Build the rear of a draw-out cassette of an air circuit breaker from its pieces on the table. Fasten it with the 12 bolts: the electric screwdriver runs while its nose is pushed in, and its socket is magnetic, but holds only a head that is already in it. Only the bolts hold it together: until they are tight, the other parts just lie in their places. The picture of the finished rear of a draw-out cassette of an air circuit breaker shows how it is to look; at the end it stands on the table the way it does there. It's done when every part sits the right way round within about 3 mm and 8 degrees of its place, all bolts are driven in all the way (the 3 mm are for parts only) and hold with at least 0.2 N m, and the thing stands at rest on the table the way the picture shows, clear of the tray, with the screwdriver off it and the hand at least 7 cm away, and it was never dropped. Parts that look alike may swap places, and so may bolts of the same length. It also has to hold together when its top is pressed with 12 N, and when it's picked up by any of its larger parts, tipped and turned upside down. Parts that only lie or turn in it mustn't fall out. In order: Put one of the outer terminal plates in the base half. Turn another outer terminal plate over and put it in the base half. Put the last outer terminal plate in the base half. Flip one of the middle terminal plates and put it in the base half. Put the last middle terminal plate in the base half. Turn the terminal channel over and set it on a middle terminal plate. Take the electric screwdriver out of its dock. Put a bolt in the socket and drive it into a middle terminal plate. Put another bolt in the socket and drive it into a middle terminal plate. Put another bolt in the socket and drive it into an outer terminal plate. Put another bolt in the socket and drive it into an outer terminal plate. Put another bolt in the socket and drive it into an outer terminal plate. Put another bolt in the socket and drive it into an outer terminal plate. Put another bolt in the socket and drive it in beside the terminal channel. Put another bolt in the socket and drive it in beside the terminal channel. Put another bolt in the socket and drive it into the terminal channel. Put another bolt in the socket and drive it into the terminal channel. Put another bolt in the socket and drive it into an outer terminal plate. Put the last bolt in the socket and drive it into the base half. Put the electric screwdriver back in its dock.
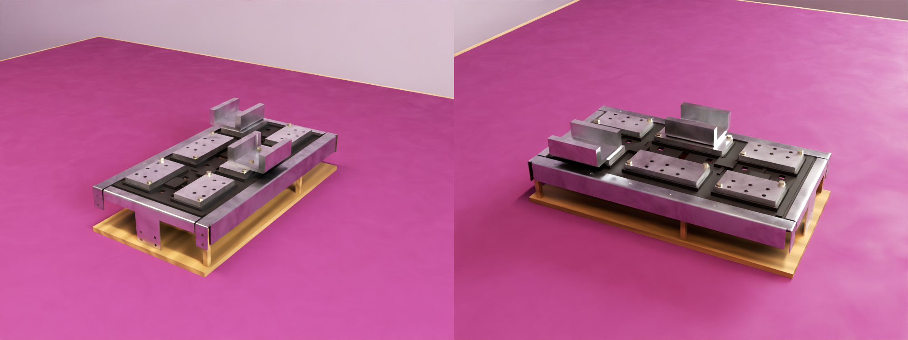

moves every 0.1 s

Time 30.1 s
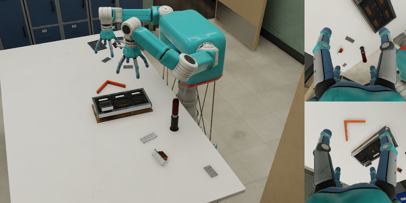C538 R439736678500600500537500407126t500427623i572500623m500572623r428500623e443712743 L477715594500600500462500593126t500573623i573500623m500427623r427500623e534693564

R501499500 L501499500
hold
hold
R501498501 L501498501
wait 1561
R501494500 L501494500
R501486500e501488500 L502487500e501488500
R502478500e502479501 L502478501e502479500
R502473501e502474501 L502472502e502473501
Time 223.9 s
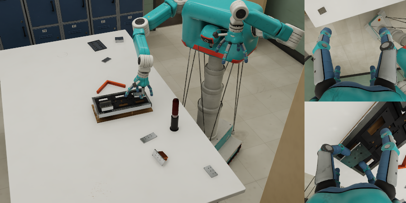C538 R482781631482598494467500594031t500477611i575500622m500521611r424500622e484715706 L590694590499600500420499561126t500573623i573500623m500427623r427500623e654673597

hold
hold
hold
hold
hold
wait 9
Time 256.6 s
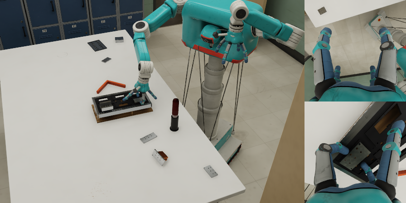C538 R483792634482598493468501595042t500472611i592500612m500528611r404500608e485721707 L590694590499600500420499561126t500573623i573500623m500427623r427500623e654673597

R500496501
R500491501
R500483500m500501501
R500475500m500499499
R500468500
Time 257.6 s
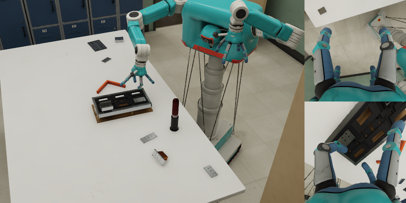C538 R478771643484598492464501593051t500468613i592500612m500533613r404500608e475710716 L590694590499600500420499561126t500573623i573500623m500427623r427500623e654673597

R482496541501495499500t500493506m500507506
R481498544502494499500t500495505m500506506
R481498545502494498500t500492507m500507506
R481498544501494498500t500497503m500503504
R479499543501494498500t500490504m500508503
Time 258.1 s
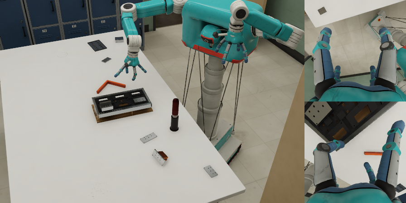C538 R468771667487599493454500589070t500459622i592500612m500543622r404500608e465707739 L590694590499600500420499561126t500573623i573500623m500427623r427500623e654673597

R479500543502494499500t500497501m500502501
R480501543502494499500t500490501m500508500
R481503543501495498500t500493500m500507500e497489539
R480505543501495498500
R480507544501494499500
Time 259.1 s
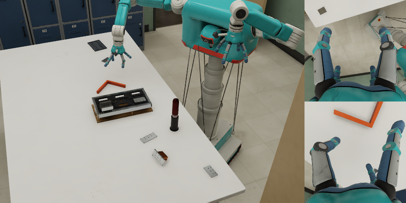C538 R446779714494600496436499577091t500448623i592500612m500552623r404500608e466698779 L590694590499600500420499561126t500573623i573500623m500427623r427500623e654673597

R482507544501494499500
R480507544501495499500
R479508544501495499500
R479508544501494499500
R480507544501494499500
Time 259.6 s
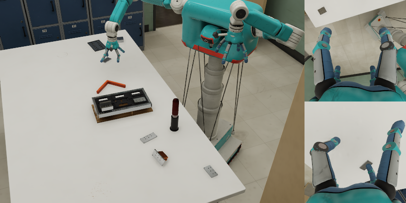C538 R435784738496600497428499569091t500448623i592500612m500552623r404500608e471693791 L590694590499600500420499561126t500573623i573500623m500427623r427500623e654673597

R480507544502494499500
R480507544502494498500
R480506543501494498500
R481505540501495499500
R483505535501495500500
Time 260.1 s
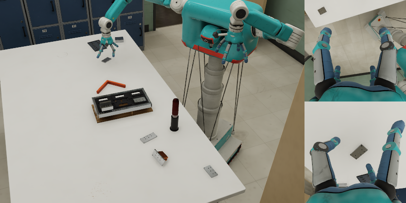C538 R424788761499600499421500561091t500448623i592500612m500552623r404500608e473692795 L590694590499600500420499561126t500573623i573500623m500427623r427500623e654673597

R487505528501496500500
R491503519501498499500
R495501511500499499500
R498499504500499500500
hold
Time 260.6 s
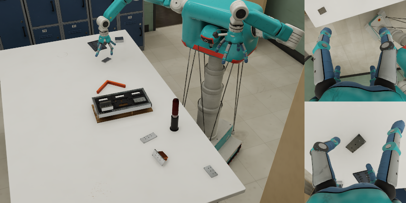C538 R421789768500600500419500558091t500448623i592500612m500552623r404500608e473694796 L590694590499600500420499561126t500573623i573500623m500427623r427500623e654673597

hold
hold
hold
hold
hold
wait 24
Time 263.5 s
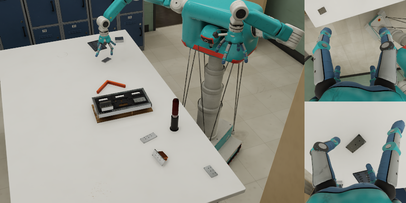C538 R421789768500600500419500558091t500448623i592500612m500552623r404500608e473694796 L590694590499600500420499561126t500573623i573500623m500427623r427500623e654673597

hold
hold
hold
hold
hold
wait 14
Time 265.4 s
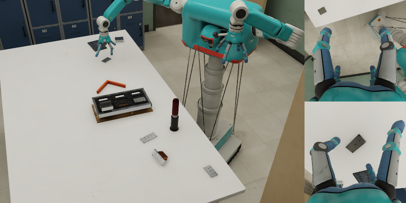C538 R421789768500600500419500558091t500448623i592500612m500552623r404500608e473694796 L590694590499600500420499561126t500573623i573500623m500427623r427500623e654673597

hold
hold
hold
hold
hold
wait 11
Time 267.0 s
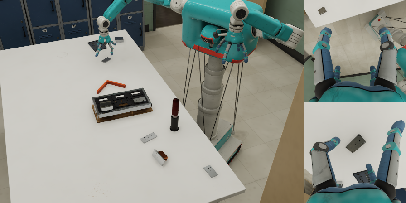C538 R421789768500600500419500558091t500448623i592500612m500552623r404500608e473694796 L590694590499600500420499561126t500573623i573500623m500427623r427500623e654673597

hold
hold
hold
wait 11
R501499500t500503500m500496500
R501501501t500508500i503500498m500489500r502500501
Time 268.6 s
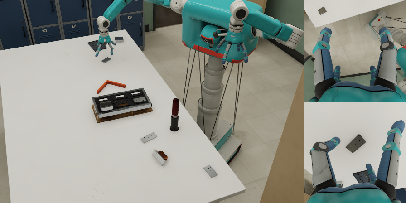C538 R421790768500600500419500558090t500448623i592500612m500552623r404500608e473694796 L590694590499600500420499561126t500573623i573500623m500427623r427500623e654673597

R500503501t500517499i501500499m500476498r504500503
R499505500t500528494i498500501m500462489r505500504
R499507500t500530492i495500504m500462486r505500504
R500509501500501500500t500526488i495500504m500468482r505500504
R500511501t500488501i505500496m500512496r495500496
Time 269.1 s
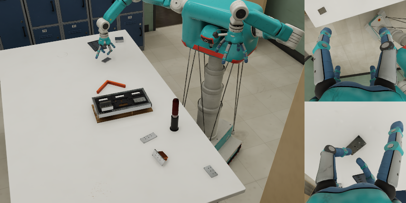C538 R420794768500600500419500559011t500484615i590500614m500508611r410500613e472697795 L590694590499600500420499561126t500573623i573500623m500427623r427500623e654673597

R501512501t500485499m500522500r494500495e497506495
R500512501t500487498i506500495m500523503
R500512499t500497496i503500497
R501512500
R500509500t500499499
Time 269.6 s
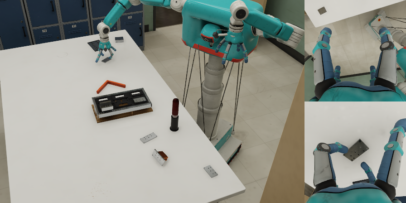C538 R420801768500600500419500559046t500470613i595500610m500529611r404500609e471702792 L590694590500600500420500561126t500573623i573500623m500427623r427500623e655672597

R501509500t500500499
R501508500t500501498i502500498
R500507501i502500498
R501505501
R501503500i502500498
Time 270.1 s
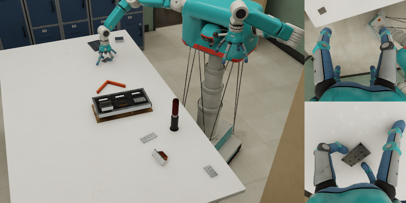C538 R421806768500600500419500559046t500470611i593500612m500530611r404500608e471705791 L590694590499600500420499561126t500573623i573500623m500427623r427500623e655672597

R500501501i502500498
R500500501
Ri502500498
R501499500i502500498
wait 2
Ri504500496
Ri505500496
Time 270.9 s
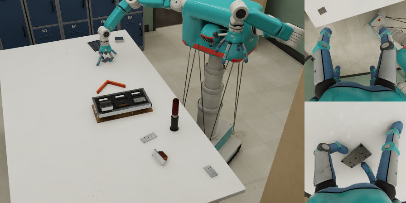C538 R421807768500600500419500559046t500470611i591500613m500530611r404500608e471706791 L590694590499600500420499561126t500573623i573500623m500427623r427500623e655672597

Ri506500495
R500499500i505500496
R500501500i503500497
R500502500
R501502500
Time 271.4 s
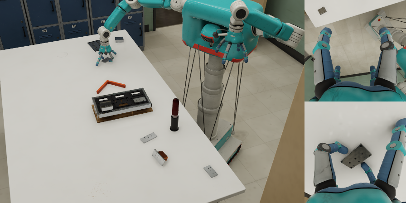C538 R421808768500600500419500559046t500470611i596500609m500529610r404500608e471707791 L590694590499600500420499561126t500573623i573500623m500427623r427500623e655672597

R501502500
hold
Rt500499501
Rt500501501i499500501m500497500r501500501
Rt500503500i496500503m500494498r503500503
Rt500505499i495500504m500492497r505500504
Rt500504499i495500504m500495498r505500504
R500501501t500502501i503500498m500503502r498500498
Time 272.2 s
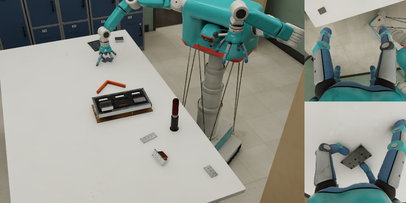C538 R421808768500600500419500559036t500474609i594500610m500524608r406500610e471707791 L590694590499600500420499561126t500573623i573500623m500427623r427500623e655672597

Rt500504502
hold
hold
Rt500503501
R500502502t500504498i499500501m500492497r501500501
Rt500511493i496500503m500481490r504500503
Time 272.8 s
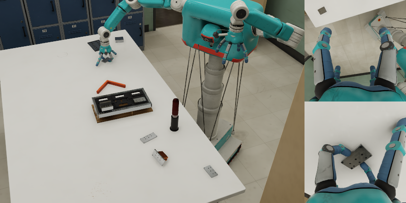C538 R421808768500600500419500559034t500479610i597500608m500526610r404500609e471707791 L590694590499600500420499561126t500573623i573500623m500427623r427500623e655672597

Rt500516489i494500505m500474482r505500504
R500501501r505500504
Rt500517489i495500504m500475483r505500504
R500502501i495500504r505500504
Rr505500504
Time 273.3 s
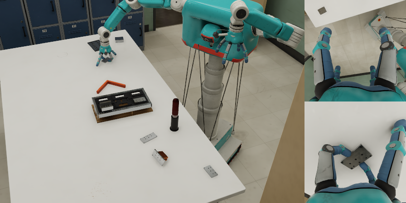C538 R421808768500600500419500559031t500479610i594500611m500524609r407500611e470707791 L590694590499600500420499561126t500573623i573500623m500427623r427500623e655672597

Ri495500504
Rm500474481r505500504e503508505
Ri495500504
hold
Ri495500504
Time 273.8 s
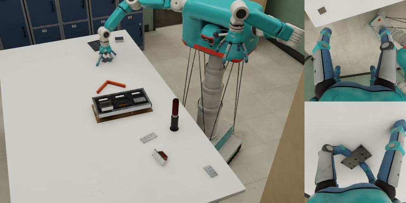C538 R421808768500600500419500559031t500479610i593500611m500523610r407500611e471709792 L590694590499600500420499561126t500573623i573500623m500427623r427500623e655672597

R500502501
R501501501r505500504
R501499501
R501496501t500517488i495500504
R501493501r505500504
R500491500t500518487i495500504r505500504
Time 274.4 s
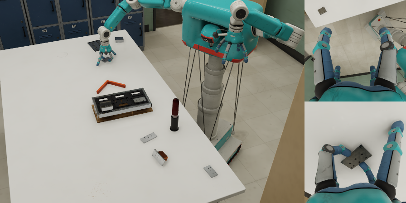C538 R421807768500600500419500559031t500479610i590500614m500523610r410500614e471707793 L590694590499600500420499561126t500573623i573500623m500427623r427500623e655672597

R499489500i494500504r506500504
R500489500r506500504
R500491501
R500493501t500517487i497500502r504500502
Ri496500502
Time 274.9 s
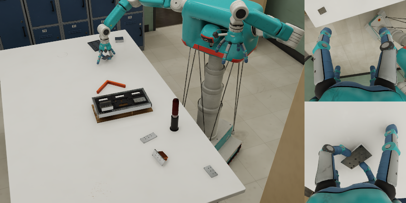C538 R421803768500600500419500559031t500479610i584500618m500523610r417500619e472705793 L590694590499600500420499561126t500573623i573500623m500427623r427500623e655672597

Rm500475481r503500501
Rr504500502
Ri497500501r504500502
Ri497500502r504500502
Ri496500502
Rr502500501
Ri499500500
Ri499500500 Li504500498r496500498
Ri499500500 Li511500494r489500494
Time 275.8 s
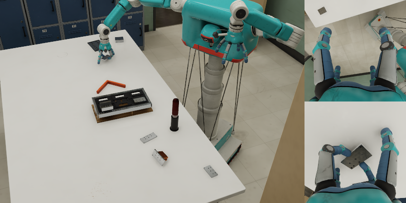C538 R421803768500600500419500559031t500479610i576500622m500523610r424500622e472705793 L590694590499600500420499561126t500573623i573500623m500427623r427500623e655672597

Li516500491r484500491
Li519500488r481500488
hold
Li508500494r492500494
Li504500497r496500497
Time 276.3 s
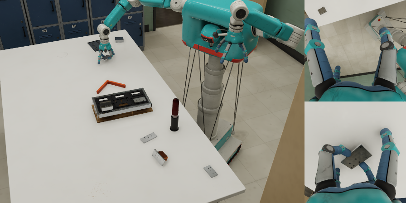C538 R421803768500600500419500559031t500479610i575500622m500523610r425500622e472705793 L590694590499600500420499561126t500573623i595500610m500427623r405500610e655672597

hold
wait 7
R501496500
R501494500
R501489499
R502484498
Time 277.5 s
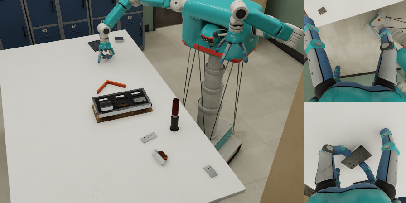C538 R421801768500600500419500559031t500479610i575500622m500523610r425500622e472703794 L590694590499600500420500561126t500573623i596500609m500427623r404500609e655672597

R505481494498500498500
R511478488497500496500
R517477480496500494500
R520477473494500493500
R523478469493500491500
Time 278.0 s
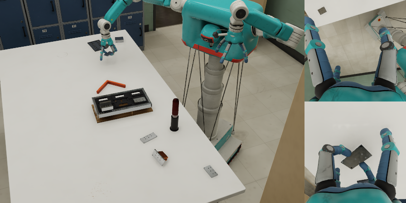C538 R428790759508599493420510559031t500479610i575500622m500523610r425500622e473696796 L590694590499600500420500561126t500573623i596500609m500427623r404500609e655672597

R526479468493500490500m500475482
R526479467493501490500
R526479467493501491500
R526479467493500491500
R527480467493500490500
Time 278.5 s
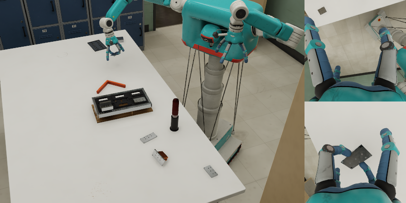C538 R442780740525595481424532557031t500479610i575500622m500523610r425500622e473693795 L590694590499600500420500561126t500573623i596500609m500427623r404500609e655672597

R527479466492500490500
R526478466492500491500
R525478467493500491500
R525479466493500490500
R525479465493500490500e495503491
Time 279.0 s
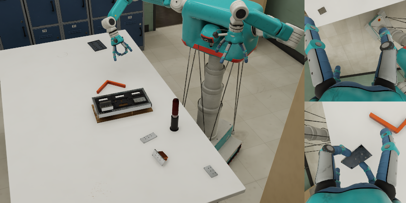C538 R456769721541585468431552551031t500479610i575500622m500523610r425500622e471694793 L590694590499600500420500561126t500573623i596500609m500427623r404500609e655672597

R526480466493500490500 Le501499500
R526480466492500491500e496505490 L500499501500499501500
R527481467493500490500 L499501502502498502500e501501501
R526478466493501491500 L495499503504495504500t500497501m500504502e506493502
R527480467493501491500 L491503506507490508500t500492503i498500501m500512504r502500501e509492502
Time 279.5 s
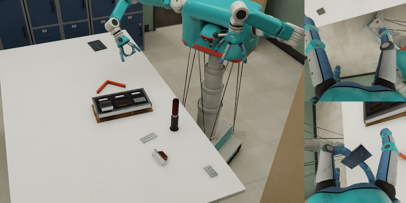C538 R470758701555572457443570543031t500479610i575500622m500524610r425500622e469696787 L588694590496600503418495557126t500572623i596500609m500428623r404500609e656671598

R527481467493500490500 L487507508511486511500t500483504i496500503m500526505r504500503e510499501
R527480465492500490500 L482509509514482513500t500471504i495500504m500544502r505500504
R528480465492500491500 L479510509517480514500t500473501i495500504m500540498r505500504
R527479466493500491500 L479510510519480514500t500473497i495500504m500539491r505500504
R526478466493500491500 L479511511521481513500t500514496i505500496m500487495r495500496
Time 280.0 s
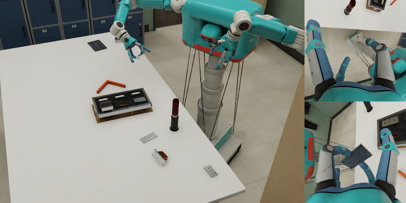C538 R485748682566554449456584532031t500479610i575500622m500524610r425500622e466703778 L578700596469592525409464522048t500538627i590500614m500476625r410500614e661676597

R526479466493501490500 L479511511522481512500t500518496m500468498
R526480466493501490500 L479511511523482511500t500511497m500473500
R527480466493500491500 L479510511524483510500t500507498m500479499
R527481466493500491500 L480510511525485509500t500500499m500494499
R527481466493500491500 L480512510526486508500t500507500m500491500
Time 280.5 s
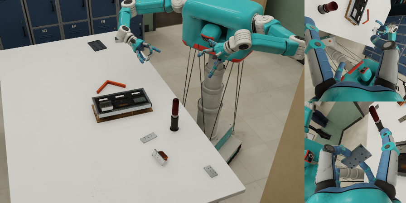C538 R500738662574535443472594521031t500479610i575500622m500524610r425500622e465712765 L565706602442567546419449472094t500554623i596500609m500447624r404500609e664687595

R527481466492500491500 L479512510527487508500t500502500m500497500e502525498
R527481466492501490500 L480513511528489508500t500501500
R527480466493501490500 L480513512529491507500t500497500m500503500
R528480466493500491500 L478513512529492506500t500497500
R527479467493500491500 L477512512529494505500t500495500m500503500
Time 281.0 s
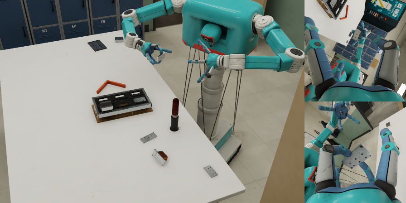C538 R515728643578513439490599508031t500479610i575500622m500524610r425500622e467722747 L553713608425530559434466433095t500554623i596500609m500446624r404500609e663704595

R526480467493500491500 L478512512530496505500t500498500m500499500
R524482468493500491500 L479510512528497505500t500492500i499500501m500512500r501500501
R522484471494501492500 L479508513524498504500t500480498i497500503m500531496r503500503
R517487478496501494500 L480504514517499503500t500476496i495500505m500536492r505500505
R511490487497500496500 L481501515511500502500t500473492i494500505m500537486r506500505
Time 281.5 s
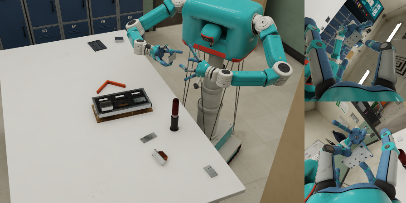C538 R526719626579494439505600497031t500479610i575500622m500524610r425500622e475729730 L541718614421496561439497421051t500535622i594500611m500471621r406500611e654724598

R506494494498500498500 L484499514506500502500t500514501i502500498m500481502r498500498
R503497498 L486498512i503500497r497500497
L489498509t500522504i504500497r496500497
L493498507i503500497r497500497
L496498504i502500498r498500498
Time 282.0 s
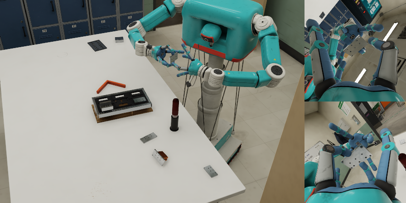C538 R528717624579491439507600495031t500479610i575500622m500524610r425500622e476730728 L534718620421491561439500421081t500548623i592500612m500454623r408500612e647727599

Li503500497r497500497
Li506500495r494500495
hold
hold
Li502500498r498500498
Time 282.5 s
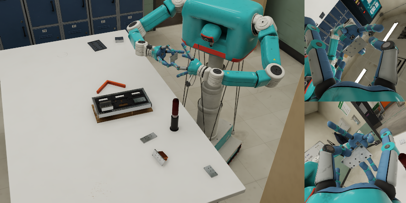C538 R528718624579492439507600495031t500479610i575500622m500524610r425500622e476730728 L533718620421491561439500421083t500549623i596500609m500452623r404500609e647727599

hold
hold
R500499501 B500500497
R497499503500501500500 L497499503500501500500i502500498r498500498 B500500487
R491498509500503500500 L490499508500503500500 B500500472
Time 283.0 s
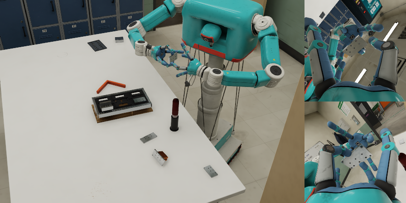C538 R526718625577492437507600495031t500479610i575500622m500524610r425500622e476730730 L532718621422491562437500422083t500548623i594500610m500452623r406500610e645727599

R484498516500505500500e490498521 L483498515499505500500 B500499457
R480498519500506500500 L479498519499506500500 B500498446
R482499519500505500500 L480499518500505499500 B500496438
R486498517500504500500 L484498515500504500500 B500494433
R490498515500503500500 L489498514500503500500 B500492432
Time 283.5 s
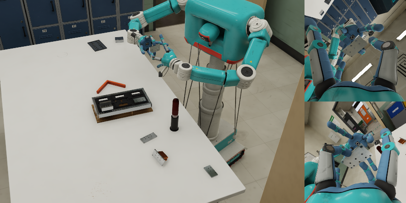C538 R502718651555492417505600494031t500479610i575500622m500524610r425500622e481730767 L506718646444491583417500444083t500548623i594500610m500452623r406500610e607726595

R494498510499502500500t500516488 L493499510500502500500 B500489435
R498498504 L497499504500500500500 B500486442
R501498498500498500500 L502498498500498500500 B499484453
R504498491500496500500 L506498491500496500500 B498481468
R508498484500495500500 L509498485500495500500 B497479478
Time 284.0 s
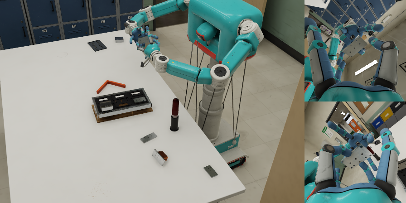C538 R489718672538491408504600492031t500479610i575500622m500523610r425500622e493730789 L492718666461492592408500461083t500548623i594500610m500452623r406500610e581726595

R508498484500495500500 L510498485500495500500 B498478488
R507498487500495500500 L509498488500496500500 B505477488
B519477484
R497500499 L497500499500499500500 B534476487
B545477485
